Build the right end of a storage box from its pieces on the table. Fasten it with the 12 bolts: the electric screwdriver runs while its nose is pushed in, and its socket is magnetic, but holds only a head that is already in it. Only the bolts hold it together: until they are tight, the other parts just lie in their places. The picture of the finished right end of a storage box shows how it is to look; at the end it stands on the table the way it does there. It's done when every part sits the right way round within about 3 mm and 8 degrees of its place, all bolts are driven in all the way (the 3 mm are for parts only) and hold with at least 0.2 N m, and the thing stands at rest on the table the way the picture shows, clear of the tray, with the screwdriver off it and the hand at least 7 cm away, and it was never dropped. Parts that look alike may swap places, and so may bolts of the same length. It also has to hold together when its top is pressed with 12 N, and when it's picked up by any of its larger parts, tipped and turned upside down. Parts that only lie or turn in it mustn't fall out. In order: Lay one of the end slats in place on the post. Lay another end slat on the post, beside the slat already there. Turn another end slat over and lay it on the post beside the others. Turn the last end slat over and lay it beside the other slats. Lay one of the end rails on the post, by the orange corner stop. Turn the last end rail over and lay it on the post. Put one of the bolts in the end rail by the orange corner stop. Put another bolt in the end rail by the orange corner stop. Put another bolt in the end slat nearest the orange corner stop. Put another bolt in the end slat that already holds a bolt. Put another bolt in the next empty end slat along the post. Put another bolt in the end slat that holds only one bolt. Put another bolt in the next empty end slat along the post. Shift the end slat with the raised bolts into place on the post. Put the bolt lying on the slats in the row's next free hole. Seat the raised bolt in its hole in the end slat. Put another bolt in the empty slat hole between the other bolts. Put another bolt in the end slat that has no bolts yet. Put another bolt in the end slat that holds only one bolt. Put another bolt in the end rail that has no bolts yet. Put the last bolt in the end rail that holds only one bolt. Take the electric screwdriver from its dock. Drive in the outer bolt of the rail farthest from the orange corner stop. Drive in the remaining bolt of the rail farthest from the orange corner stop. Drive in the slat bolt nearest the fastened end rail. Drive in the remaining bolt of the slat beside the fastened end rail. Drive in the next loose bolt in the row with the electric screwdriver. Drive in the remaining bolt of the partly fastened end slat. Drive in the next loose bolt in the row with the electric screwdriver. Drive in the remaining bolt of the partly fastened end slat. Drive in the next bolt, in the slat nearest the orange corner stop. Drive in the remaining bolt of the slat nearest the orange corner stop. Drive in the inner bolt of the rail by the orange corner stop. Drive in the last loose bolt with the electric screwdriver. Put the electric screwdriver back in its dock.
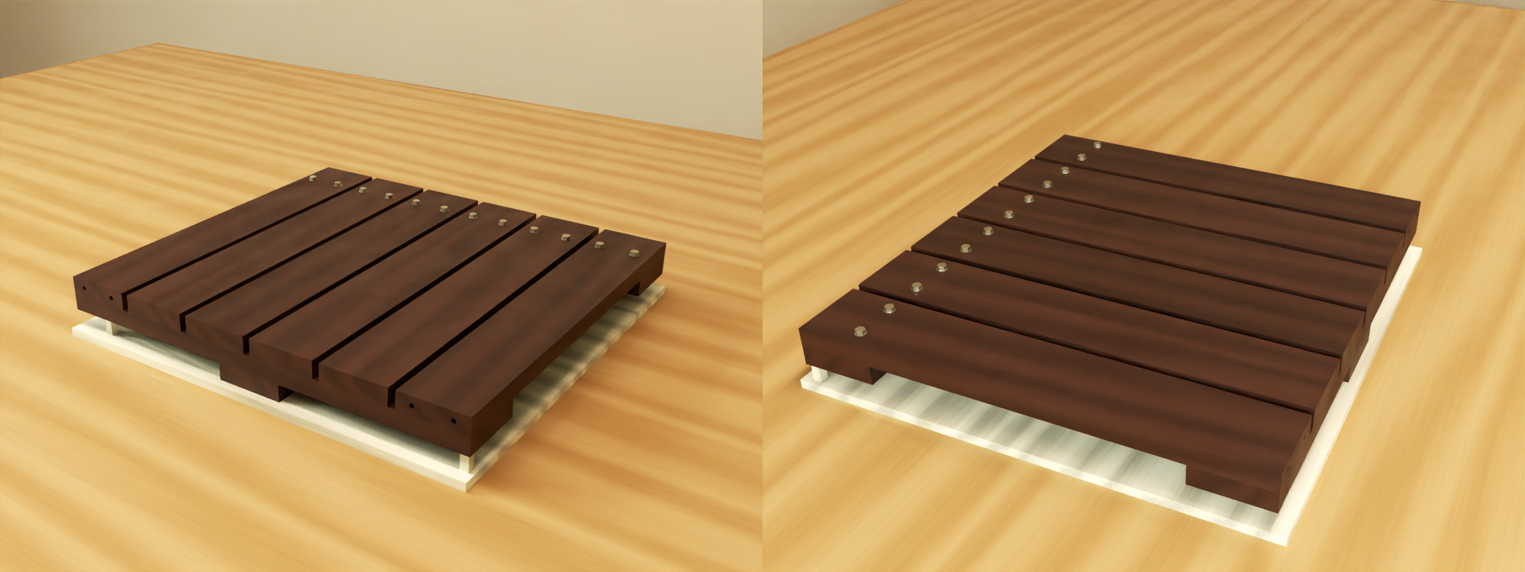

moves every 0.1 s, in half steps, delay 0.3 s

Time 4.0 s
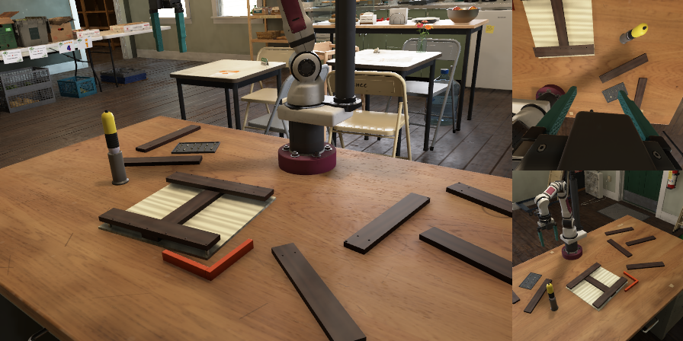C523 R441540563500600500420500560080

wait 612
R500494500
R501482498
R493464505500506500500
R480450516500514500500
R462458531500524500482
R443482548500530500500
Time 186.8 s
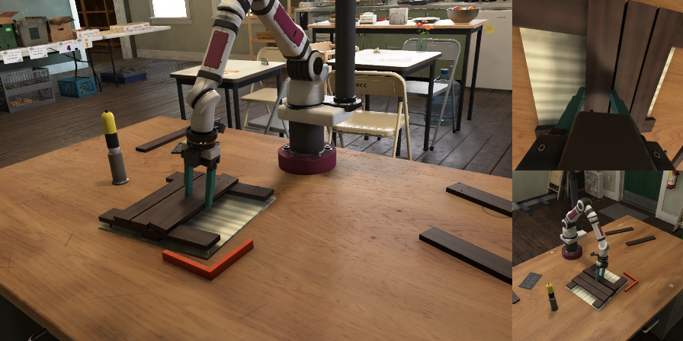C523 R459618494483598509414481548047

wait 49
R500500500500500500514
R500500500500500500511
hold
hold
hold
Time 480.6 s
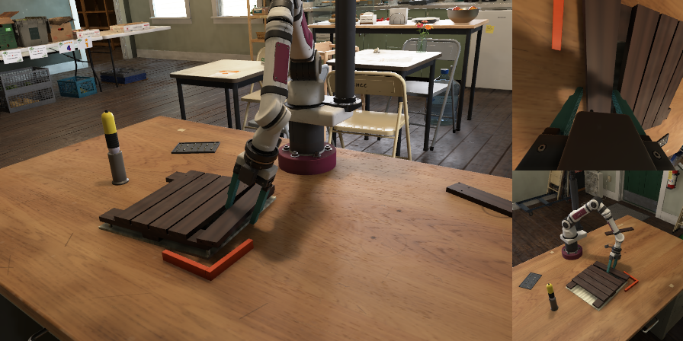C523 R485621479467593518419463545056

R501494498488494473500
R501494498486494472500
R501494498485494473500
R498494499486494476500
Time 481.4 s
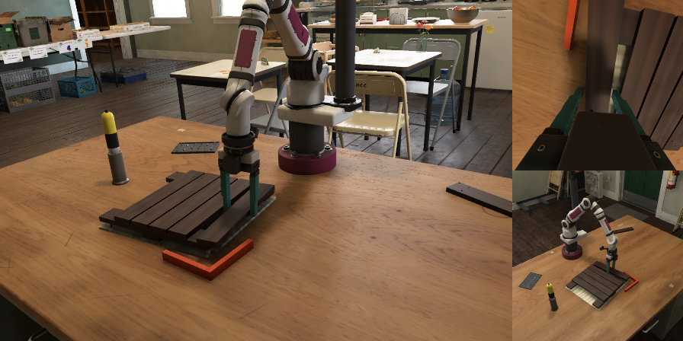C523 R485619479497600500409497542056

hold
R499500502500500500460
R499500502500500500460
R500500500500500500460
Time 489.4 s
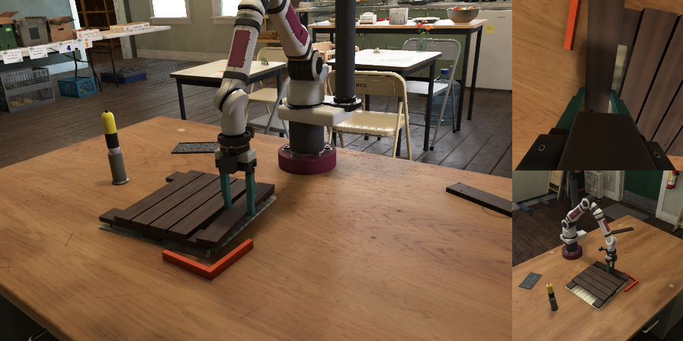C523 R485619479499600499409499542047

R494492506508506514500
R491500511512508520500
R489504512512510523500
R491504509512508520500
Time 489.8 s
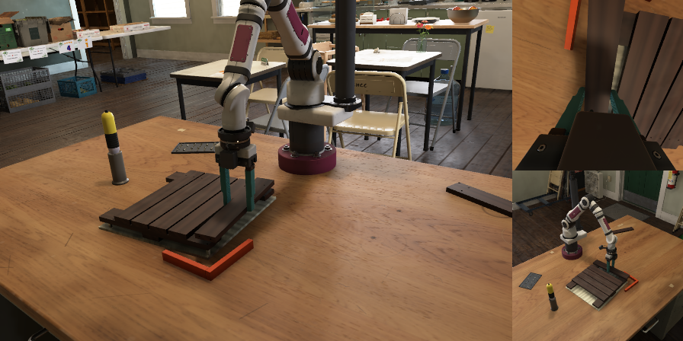C523 R484616479494600502410494544047

R495504504507504513500
R496502503503502506500
R499500502501500503500
hold
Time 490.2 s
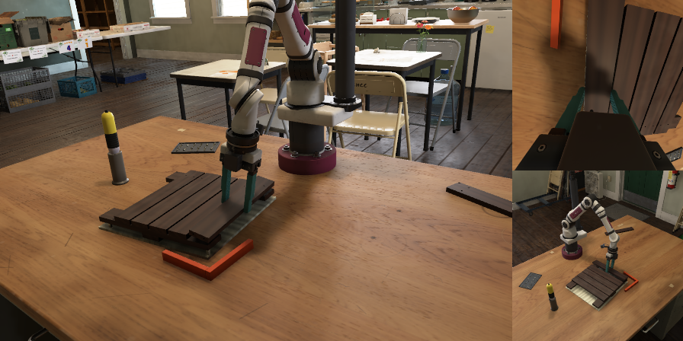C523 R482617481481598510414479547047

hold
hold
hold
hold
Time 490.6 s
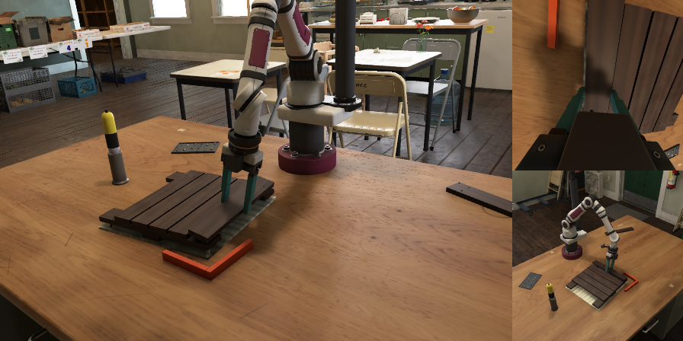C523 R482617481480597510415478547047

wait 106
R500500500
R501504498498500499500
R501506498
R500506500
R500504500
hold
hold
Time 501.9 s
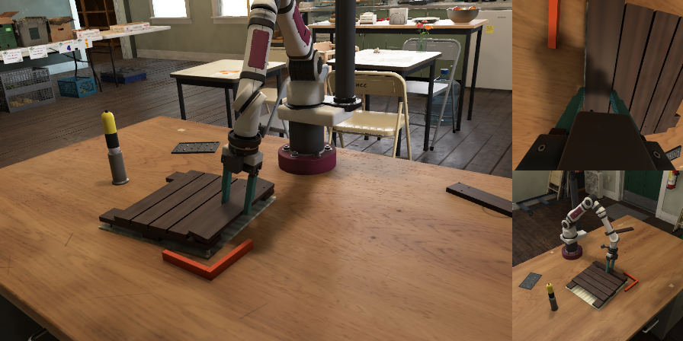C523 R482618481481598510415478547047

R500500500
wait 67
R500500500500500500514
R500500500500500500511
hold
hold
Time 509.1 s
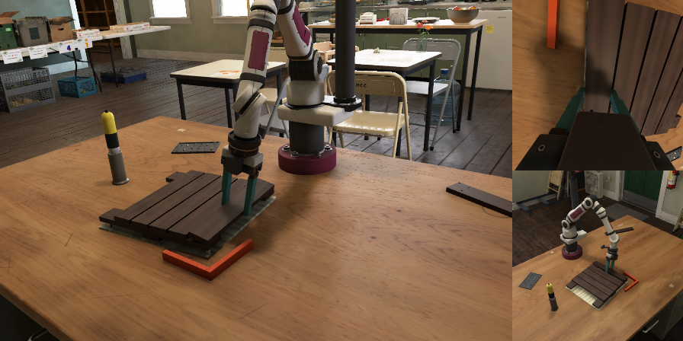C523 R482618481481598510415478547047

hold
hold
hold
hold
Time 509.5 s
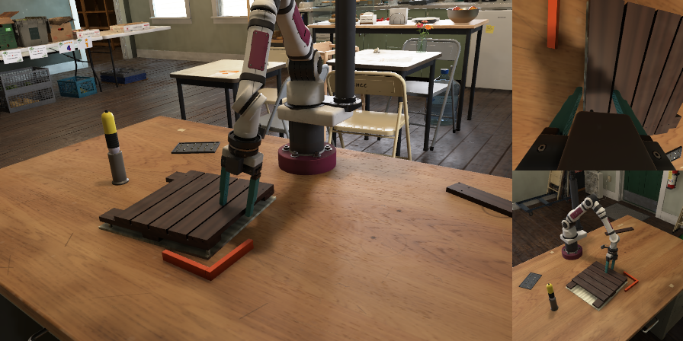C523 R482618481481598510415478547058

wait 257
R500496500
R500484500
R508470498497496501504
R526458487493488501500
R549456474490482501500
R573466460488480500500
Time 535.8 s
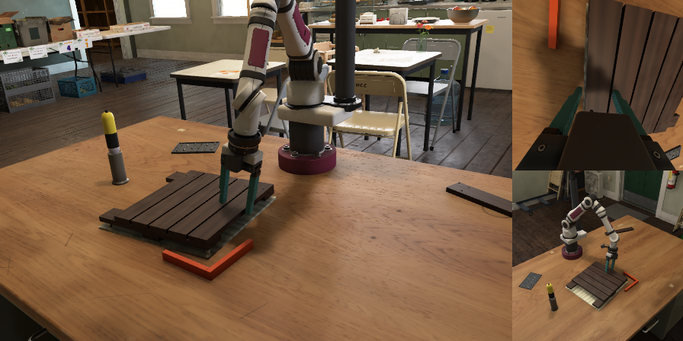C523 R483615481480598509414478547058

R589480451488478500500
R596490448487478499500
R598494447487476499500
R599494450485476498500
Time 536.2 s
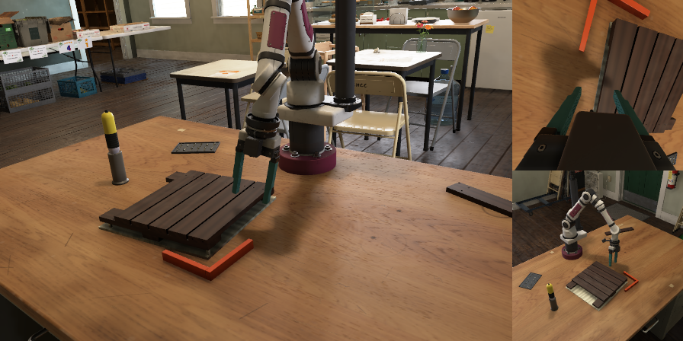C523 R496608474478598498409480536062

R602494454486478497500
R606494463486478497500
R609496469487478495500
R608498475487476495500
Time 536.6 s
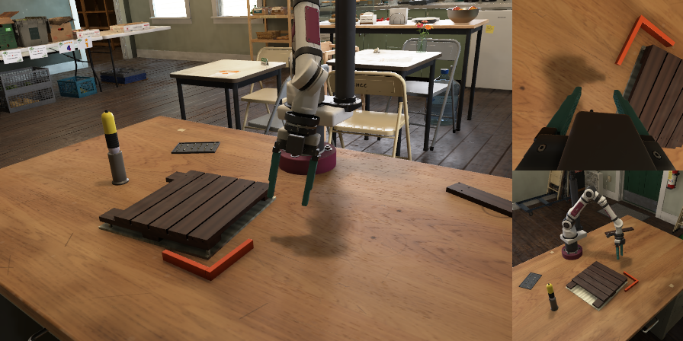C523 R516607464479597486404483523062

R607498480485478494500
R610498488485478494500
R612500496487478495500
R613502499488476493500
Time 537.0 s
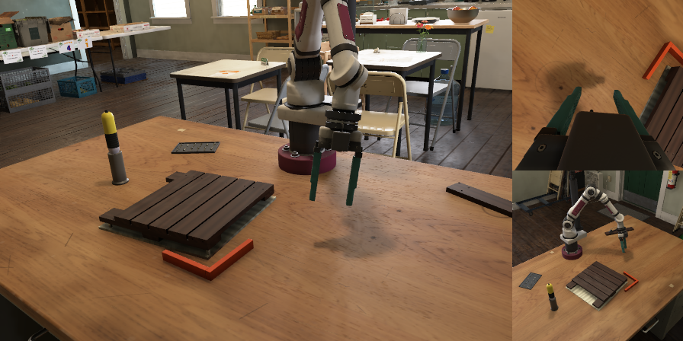C523 R538606459484595474401486509062

R613502503488476493500
R611502510486478492500
R609504518487478490500
R611506523489478491500
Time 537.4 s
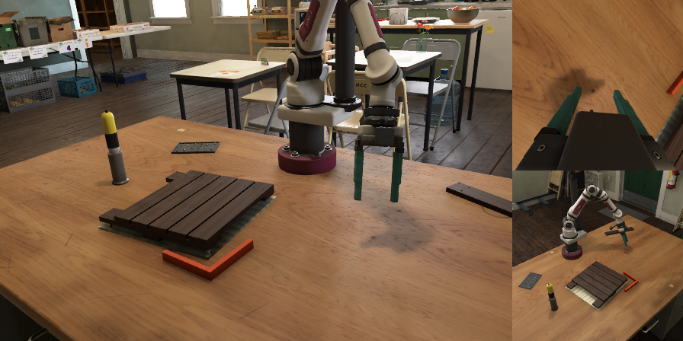C523 R561606458491593463401488495062

R611506527489478491500
R610506532489478491500
R608508537490478490500
R606508543490478490500
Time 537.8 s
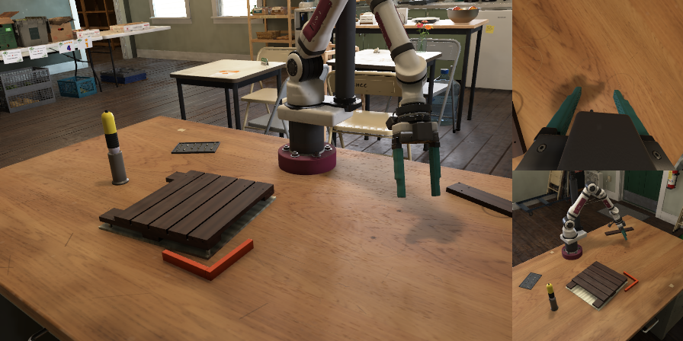C523 R583606462501589454402491481062

R603510549490478490500
R601510552490478490500
R600510554490478490500
R600512554491478488500
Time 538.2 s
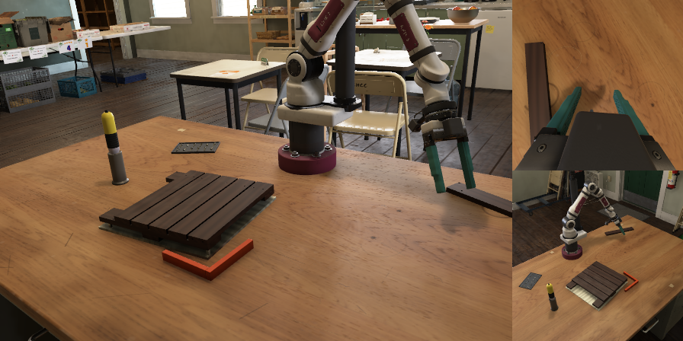C523 R604608471513585449406495467062

R594514548491478488500
R581520540492480489500
R558526528495484493500
R529528514
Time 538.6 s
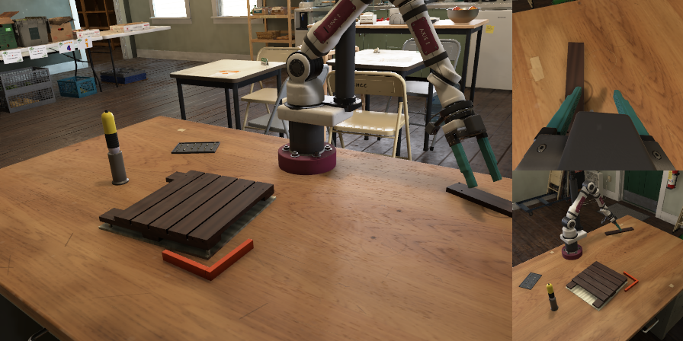C523 R624611482526580445411498454062

R511524504499496497500
R502514501499498497500
hold
hold
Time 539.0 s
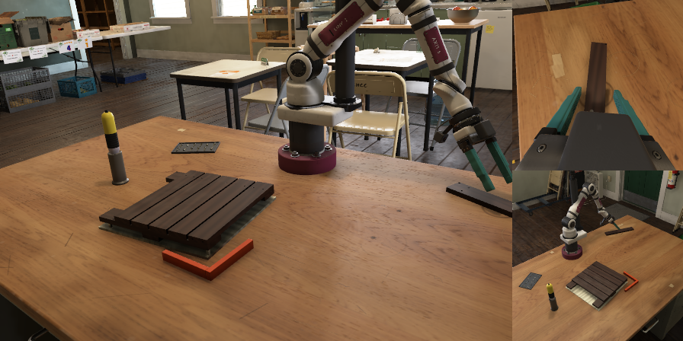C523 R631616486532577445414499448062

hold
hold
hold
hold
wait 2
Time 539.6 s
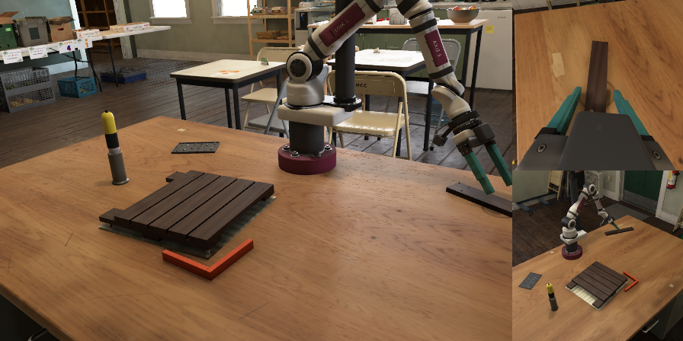C523 R631616486533577445415500448062

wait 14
R501502498
R501512498
R502524501
R501534503
R501538503
R500532500
R500520500
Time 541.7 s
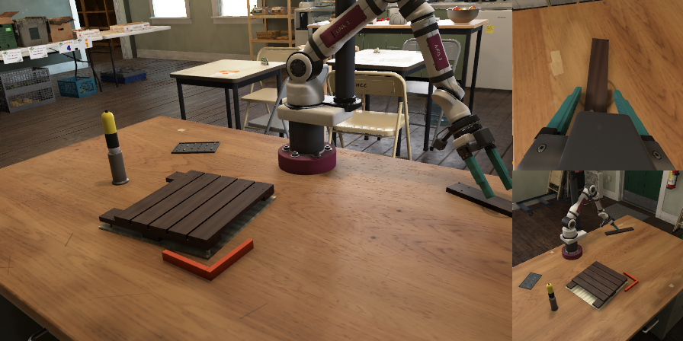C523 R631621486533577445415500448062

R500510500
hold
R500500500
R500498500500500500460
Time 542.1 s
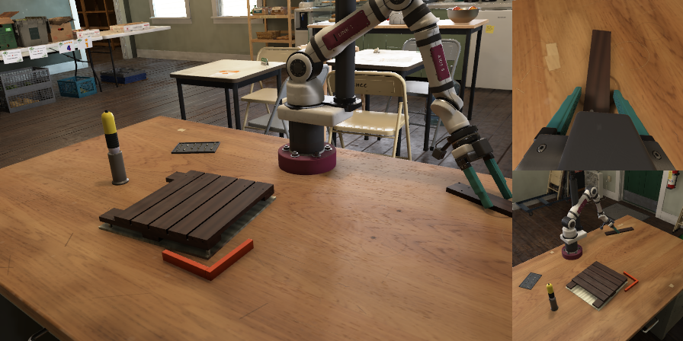C523 R631626486533577445415500448062

R500500500500500500460
R500500500500500500460
R500500500500500500460
R500500500500500500490
R500500500500500500490
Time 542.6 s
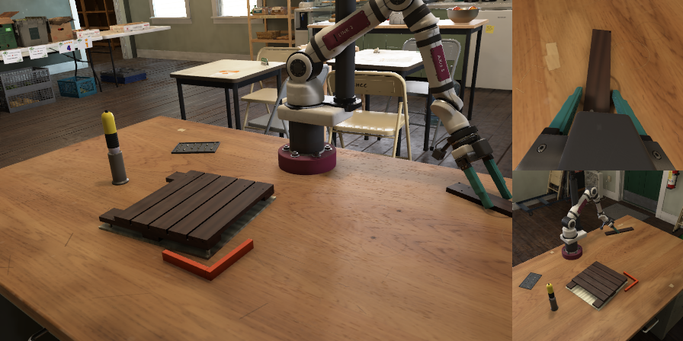C523 R631626486533577445415500448047

R500500500500500500490
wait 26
R498494499
R497482498500502500500
R488468493503506502500
R472462484507512504500
R463462480510516506500
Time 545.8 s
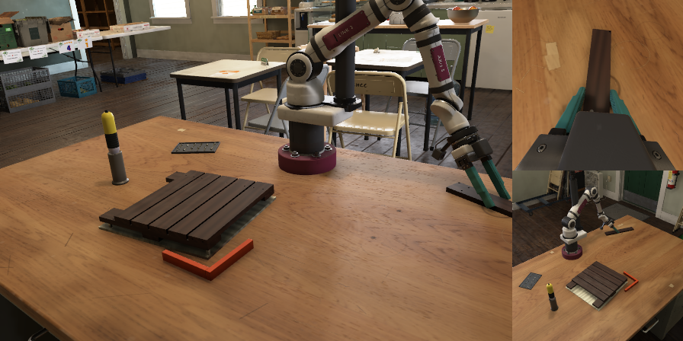C523 R631625486533577445415500448047

R463466477510518506500
R465470480510518506500
R467470481510518506500
R468470484510518506500
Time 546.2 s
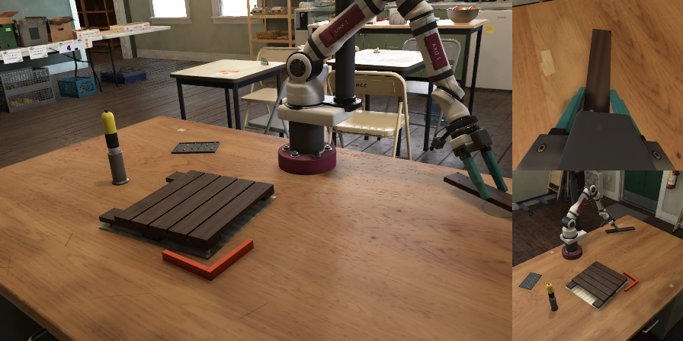C523 R626617482526581447410500456047

R466472483510518506500
R460470482511520504500
R453468481514522503500
R446464481516526504500
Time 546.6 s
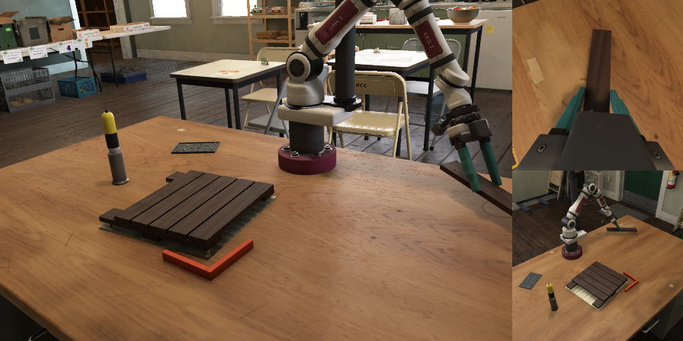C523 R619611479517585451406500467047

R437464481520528505500
R433464481520532505500
R433464481521532503500
R436464483522532501500
